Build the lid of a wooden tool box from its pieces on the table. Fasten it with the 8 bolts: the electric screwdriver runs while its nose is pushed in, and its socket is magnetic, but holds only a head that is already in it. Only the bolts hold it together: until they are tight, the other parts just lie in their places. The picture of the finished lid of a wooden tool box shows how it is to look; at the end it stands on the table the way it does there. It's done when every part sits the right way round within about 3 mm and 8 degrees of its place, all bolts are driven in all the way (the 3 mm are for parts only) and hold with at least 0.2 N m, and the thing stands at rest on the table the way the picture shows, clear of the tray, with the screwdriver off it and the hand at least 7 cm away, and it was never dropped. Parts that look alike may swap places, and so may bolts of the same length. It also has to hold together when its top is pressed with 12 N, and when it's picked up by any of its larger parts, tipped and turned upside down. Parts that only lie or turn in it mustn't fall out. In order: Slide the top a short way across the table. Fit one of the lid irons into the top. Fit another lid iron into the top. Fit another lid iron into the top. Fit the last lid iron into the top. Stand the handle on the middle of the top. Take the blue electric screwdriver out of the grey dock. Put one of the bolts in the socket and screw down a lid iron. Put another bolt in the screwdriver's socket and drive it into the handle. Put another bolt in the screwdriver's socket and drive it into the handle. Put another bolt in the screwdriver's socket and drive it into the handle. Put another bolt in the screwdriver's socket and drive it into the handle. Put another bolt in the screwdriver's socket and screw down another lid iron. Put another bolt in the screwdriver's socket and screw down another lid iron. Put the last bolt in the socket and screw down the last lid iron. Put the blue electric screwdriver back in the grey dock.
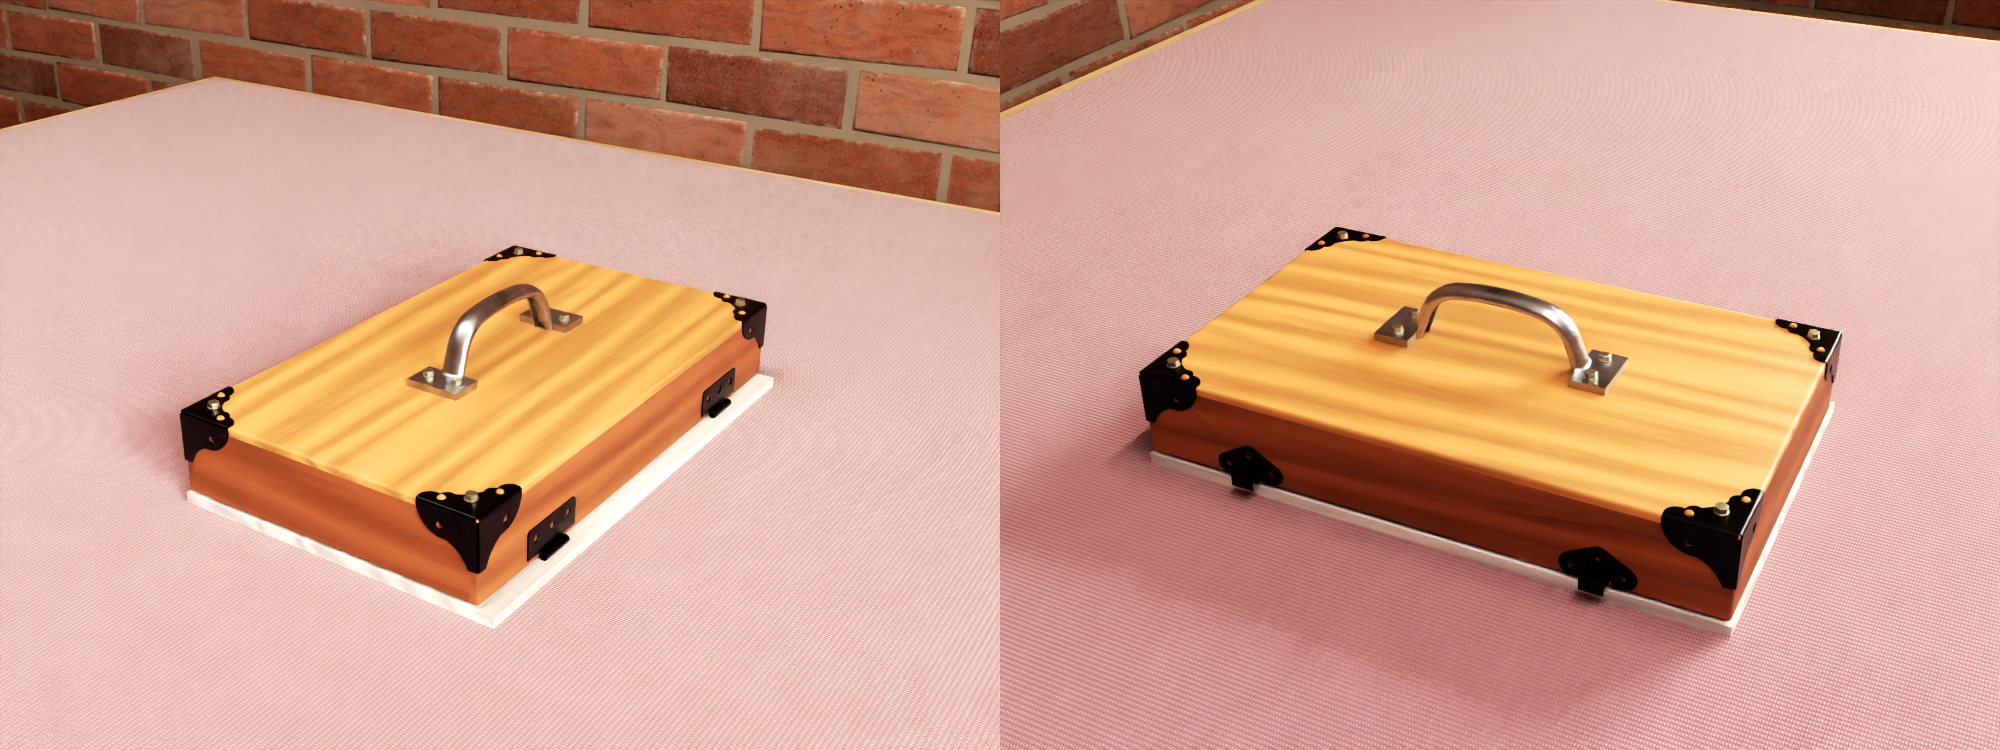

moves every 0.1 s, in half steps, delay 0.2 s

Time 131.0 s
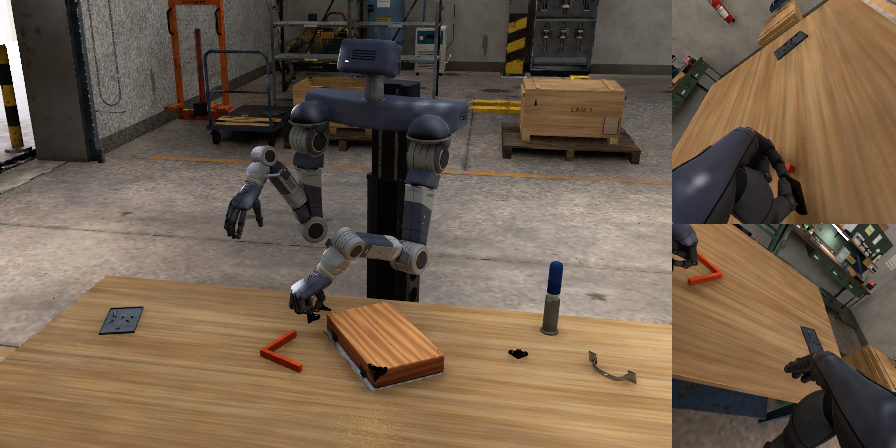C520 R429690750500600500446500416096t515488623i521606624m504606625r487607622l472604602e477703789 L477718660500600500598500519000t518461606i520449607m506456566r490459559l479459554e552698712

hold
hold
hold
hold
hold
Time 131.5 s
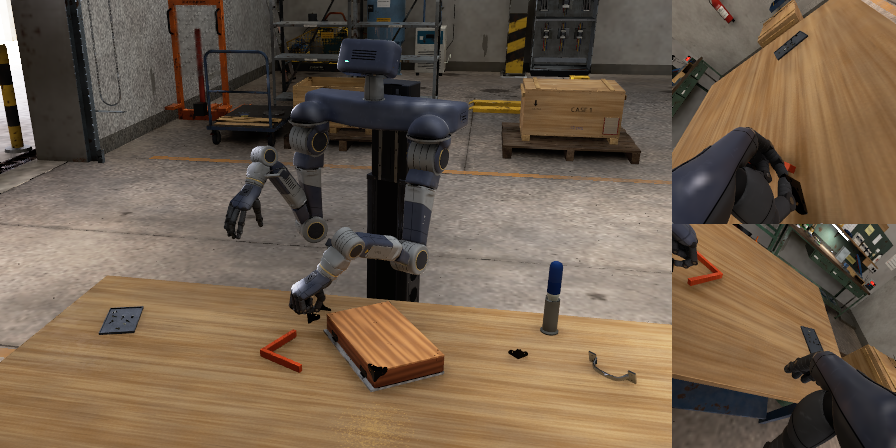C520 R429690750500600500446500416096t515488623i521606624m504606625r487607622l472604602e477703789 L477718660500600500598500519000t518461606i519449608m506456566r490459559l479459554e552698712

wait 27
L507492504500498500500
L522480509500494500500
L536468514500492500500
L549458520500488500500
L556452521500486500500
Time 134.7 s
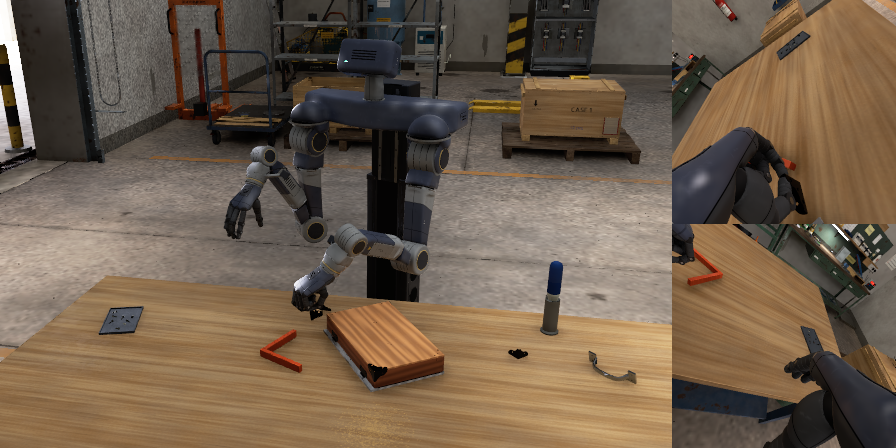C520 R429690750500600500446500416096t515488623i521606624m504606625r487607622l472604602e477703789 L481714661500600500597500523000t518461606i519449608m506456566r490459559l479459554e553699714

L554452521500486500500
L549456517501488499500
L543462515501490499500
L535468512501492499500
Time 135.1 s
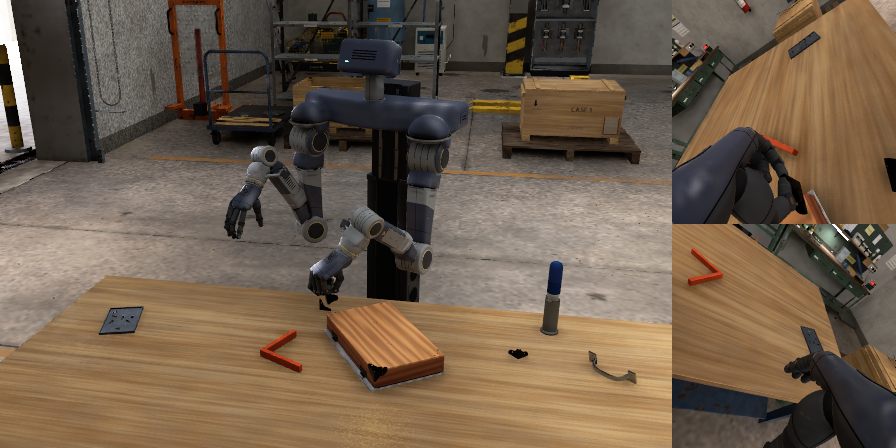C520 R430690750500600500446500416096t515488623i521606624m504606625r487607622l472604602e477703788 L492704665500600500595500533000t518461606i519449608m506456566r490459559l479459554e556700717

L525476511501494499500
L517484508500496500500
hold
hold
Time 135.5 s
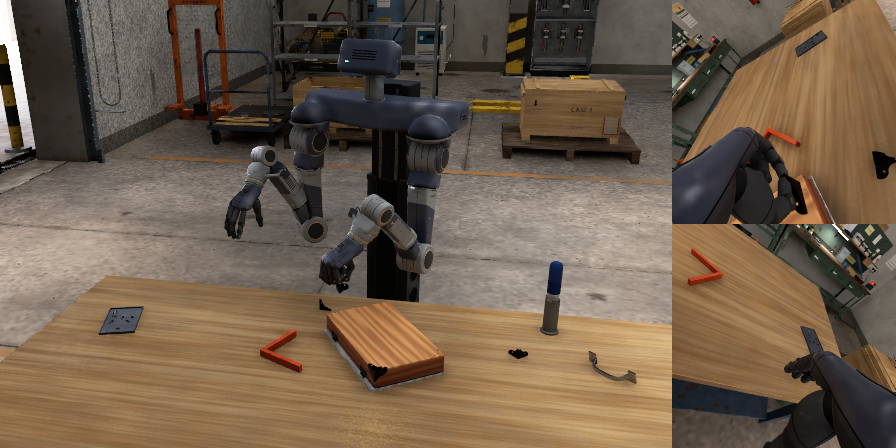C520 R429690750500600500446500416096t515488623i521606624m504606625r487607622l472604602e477703788 L498699668500600500593500537000t518461606i519449608m506456566r490459559l479459554e557701718

L501498501501500499500
hold
hold
hold
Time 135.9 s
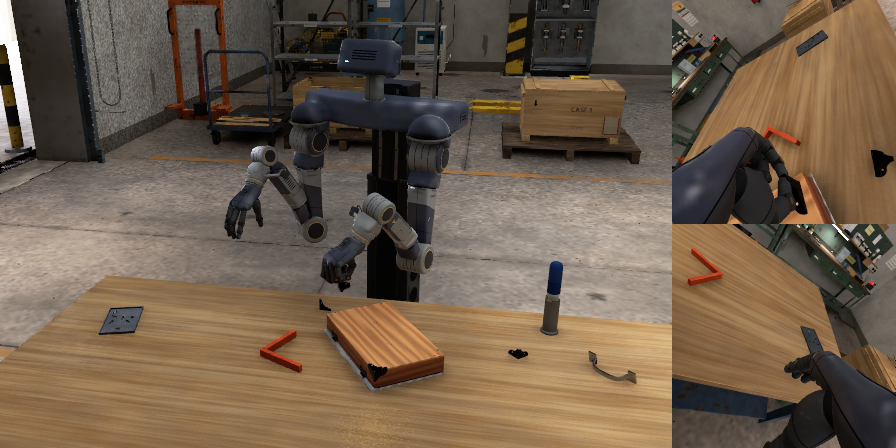C520 R429690750500600500446500416096t515488623i521606624m504606625r487607622l472604602e477703788 L499698668500600500593499538000t518461606i519449608m506456566r490459559l479459554e557700717

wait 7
Lt500498499
hold
hold
hold
hold
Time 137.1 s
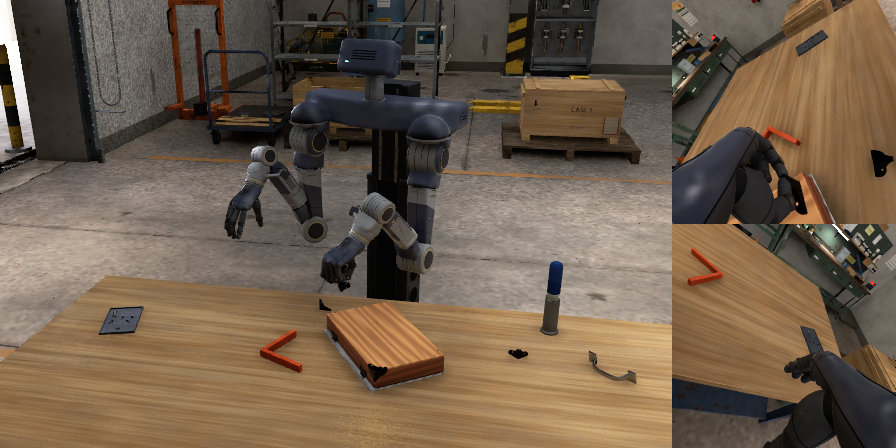C520 R430690750500600500446500416096t515488623i521606624m504606625r487607622l472604602e477703788 L498698668500600500593499538000t518461606i519449608m506456566r490459559l479459554e557700717

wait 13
L500500503
L498510509
L494524516
L493534523
L490540526
L493544520499500501500
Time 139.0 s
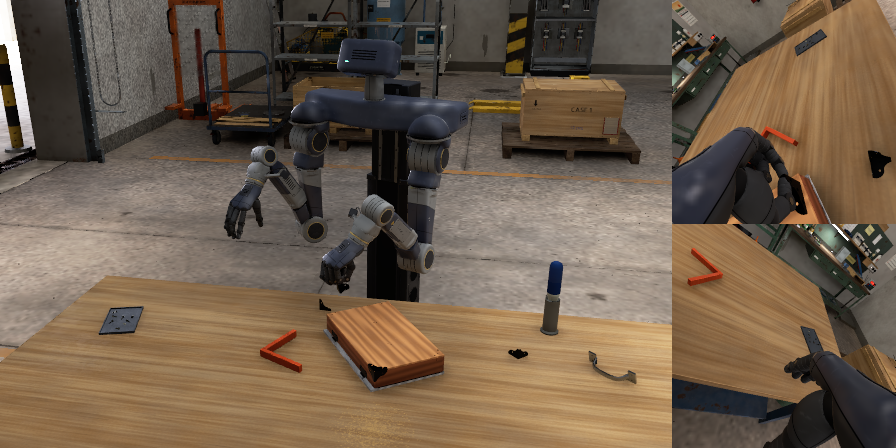C520 R430690750500600500446500416096t515488623i521606624m504606625r487607622l472604602e477703788 L497702670500600500593499538000t518461606i519449608m506456566r490459559l479459554e559702722

L496546513
L499544507
L500538503
L503532497
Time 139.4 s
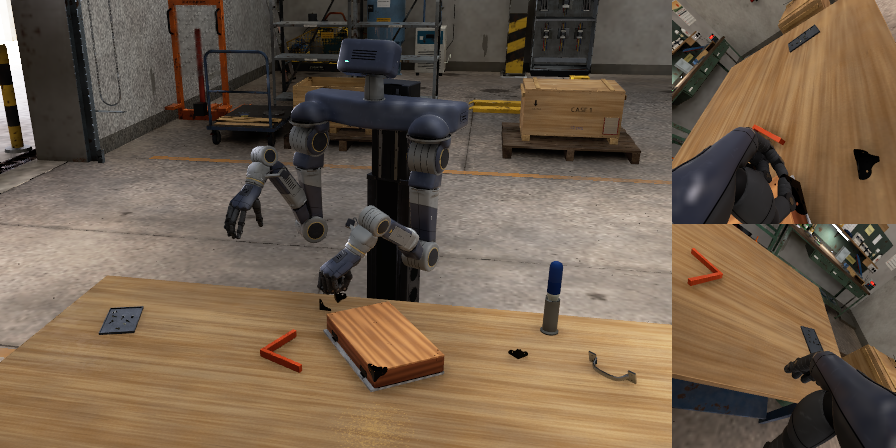C520 R430690750500600500446500416096t515488623i521606624m504606625r487607622l472604602e477703788 L496712673500600500593500538000t518461606i519449608m506456566r490459559l479459554e563703729

L507528493
L510516482
L514504472i500503498
L514498467
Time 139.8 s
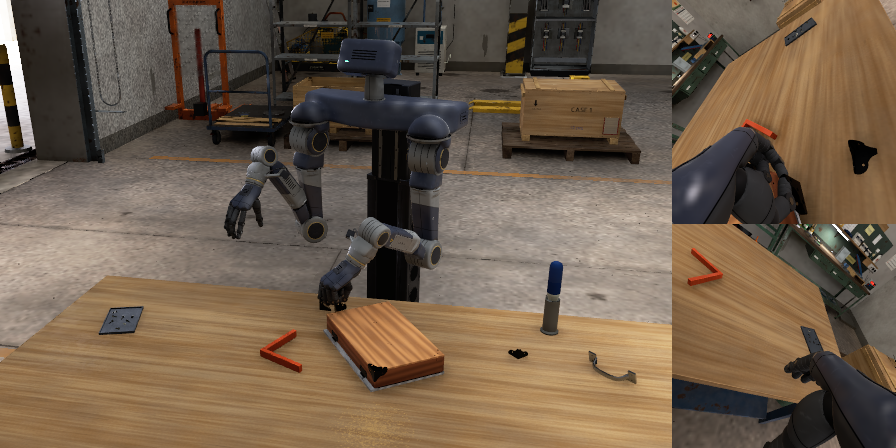C520 R429690750500600500446500416096t515488623i521606624m504606625r487607622l472604602e477703788 L496719672500600500593500537000t518461606i519449608m506456566r490459559l479459554e565703731

L515500465t500497499
L517500466
L517498466
L515498468
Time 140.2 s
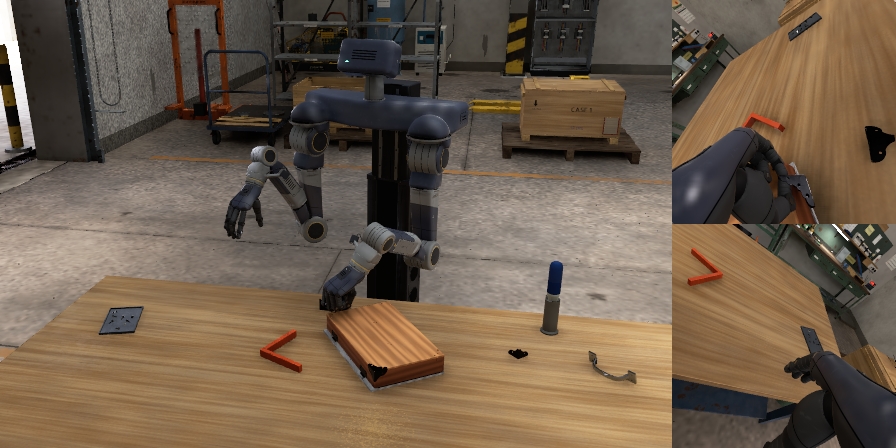C520 R429690750500600500446500416096t515488623i521606624m504606625r487607622l472604602e477703788 L500719664500600500593500538000t517461606i519449607m506456566r490459559l479459554e563703728

L514500467
L513500471
L512498478
L506498490
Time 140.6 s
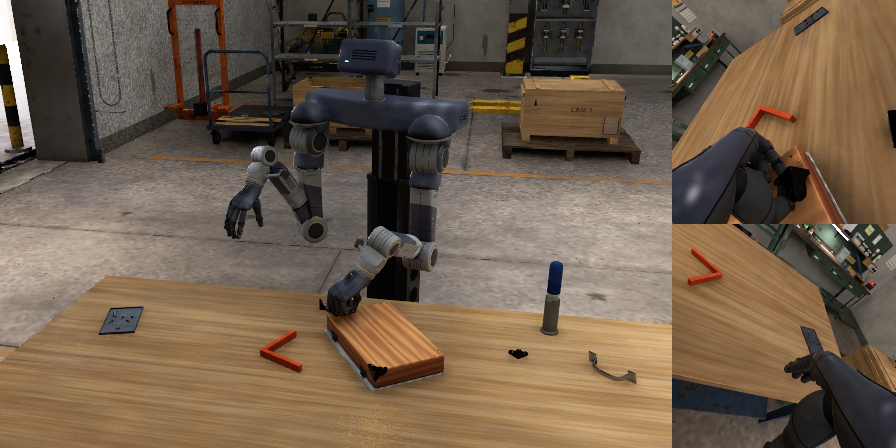C520 R430690750500600500446500416096t515488623i521606624m504606625r487607622l472604602e477703788 L502719657500600500593500538000t517461606i519449607m506456566r490459559l479459554e561702723

L503498497
hold
hold
hold
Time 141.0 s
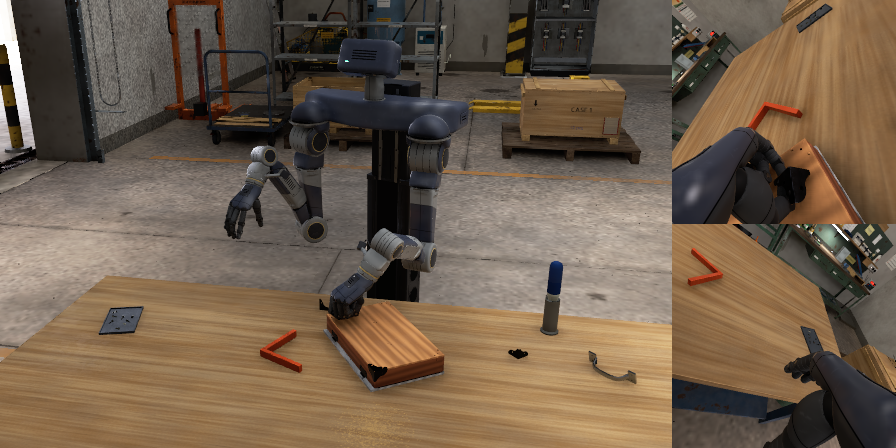C520 R430690750500600500446500416096t515488623i521606624m504606625r487607622l472604602e477703788 L503719655500600500593500537000t517461606i519449607m506456566r490459559l479459554e561702722

Lt501497498
Lt500498499i500502500
L501500501t500499500i500501500
Lt500501500i500499500
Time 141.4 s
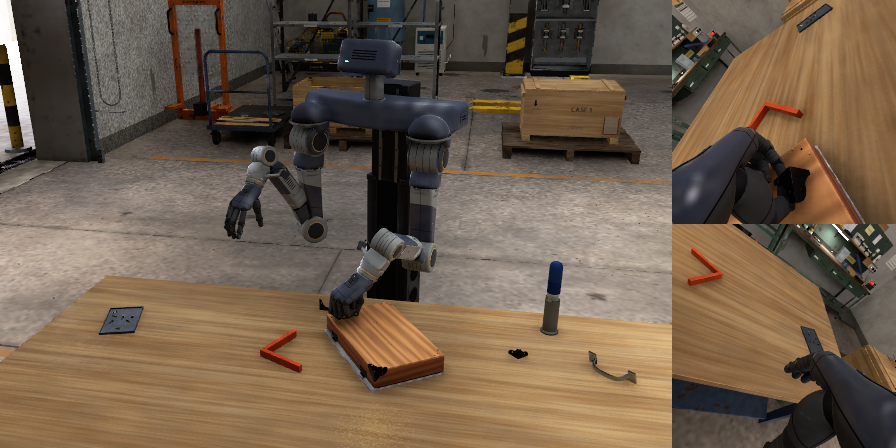C520 R430690750500600500446500416096t515488623i521606624m504606625r487607622l472604602e477703788 L503719655500600500593500538000t517461606i519449608m506456566r490459559l479459554e561702722

L504500498t500502500i500498500
L505498494t500500499i500500499
L509498490t500501500i500499500
L511498488t500506500i499493500m500500501r500500501l500500501
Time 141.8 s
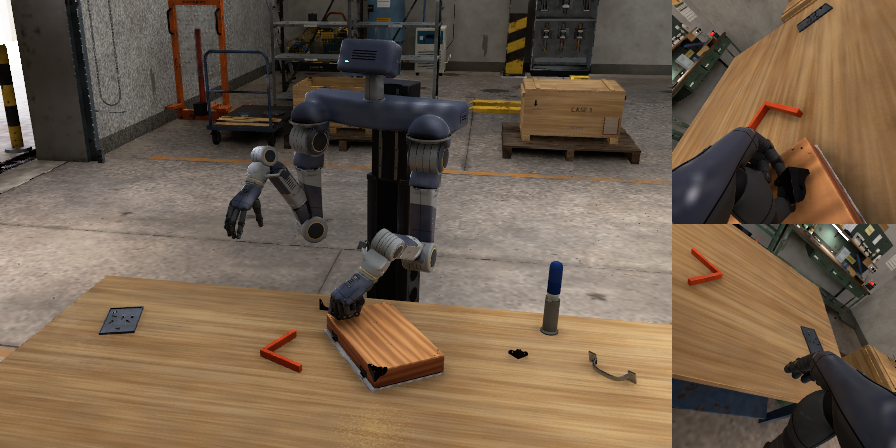C520 R430690750500600500446500416096t515488623i521606624m504606625r487607622l472604602e477703788 L504719654500600500593500538000t517462606i519448608m506456566r490459559l479459554e560702722

L509492492t500515500i498483500m500501503r500501503
L507482495t499519501i497479500m500501505r500502503l500500503
L504466498i498484500m500500505r500502503l500500503
L501454501t499507500m500500505r500500502l500500502
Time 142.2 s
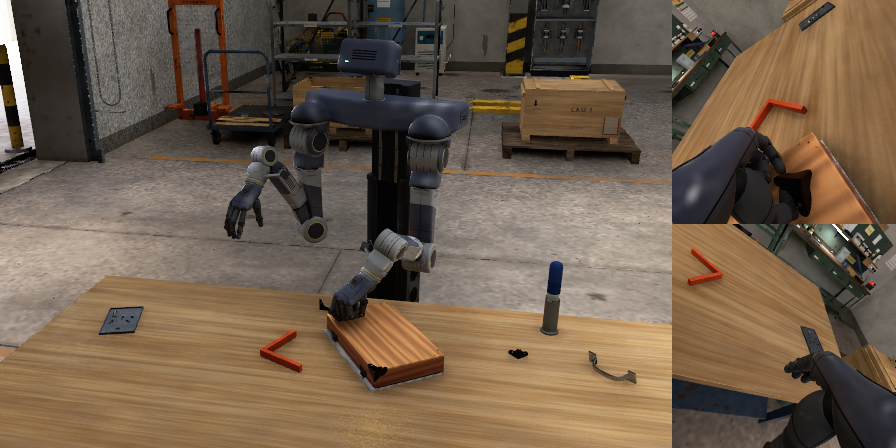C520 R430690750500600500446500416096t515488623i521606624m504606625r487607622l472604602e477703788 L506717652500600500593500538015t517475607i517433608m506457569r490460562l478460555e560701720

L500446503r500500502l500500502
L500448503r500500502
L501466501r500500502
Ll500501501
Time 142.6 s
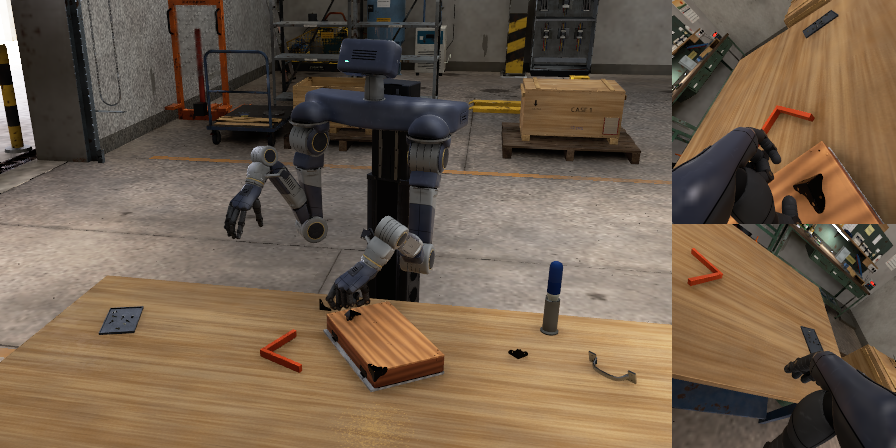C520 R430690750500600500446500416096t515488623i521606624m504606625r487607622l472604602e477703788 L506707652500600500593500538026t516482607i516425608m506457574r490461564l478460558e558700715

L501498501r500499501
hold
Ll501501501
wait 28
L501494501
L501484501
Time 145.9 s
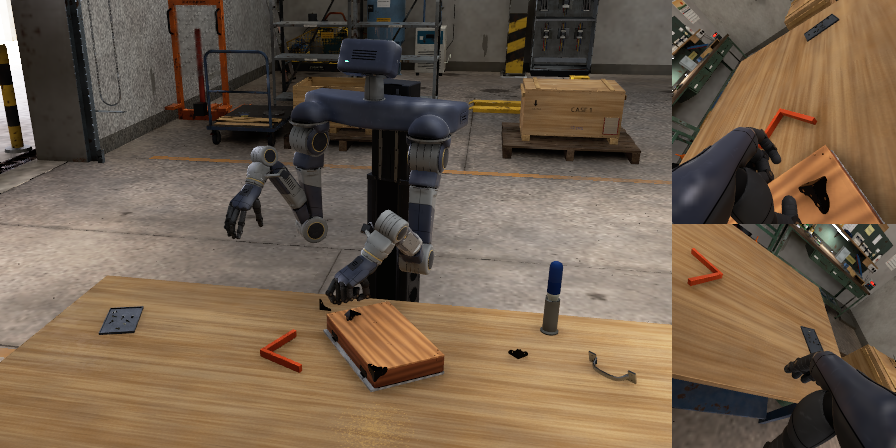C520 R430690750500600500446500416096t515488623i521606624m504606625r487607622l472604602e477703788 L506705652500600500593500538026t516482607i516425608m506457574r490460566l479461560e557700714

L500476500
L500476500
L500482503
hold
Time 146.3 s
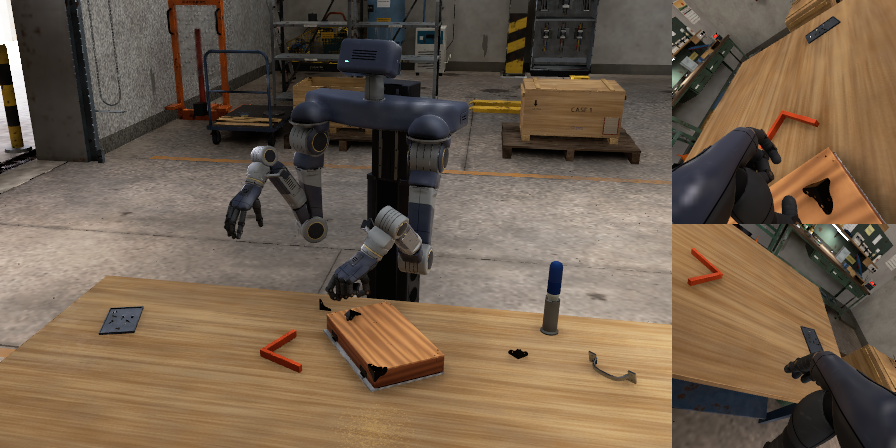C520 R430690750500600500446500416096t515488623i521606624m504606625r487607622l472604602e477703788 L506701652500600500593500538026t516482607i516425608m506457574r490460566l479461560e556699712

hold
hold
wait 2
B498505500
L501498501 B493516501
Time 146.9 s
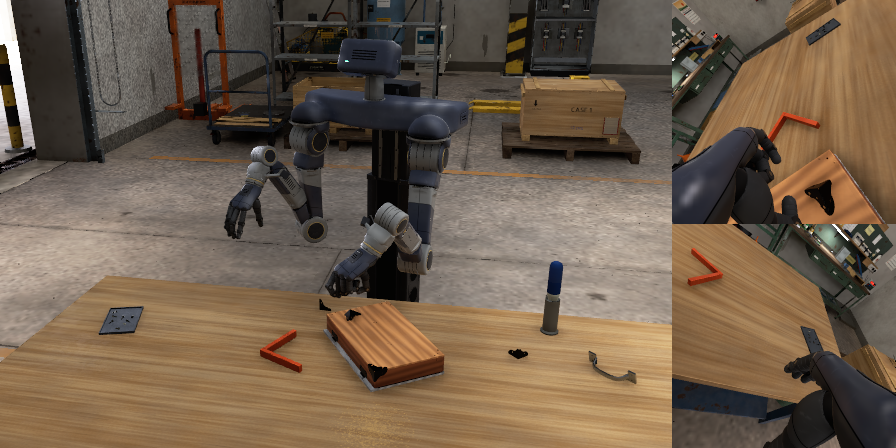C520 R430690750500600500446500416096t515488623i521606624m504606625r487607622l472604602e477703788 L506700652500600500593500538026t516482607i516425608m506457574r490460566l479461560e556699711

B488526502
B487528502
B491520502
hold
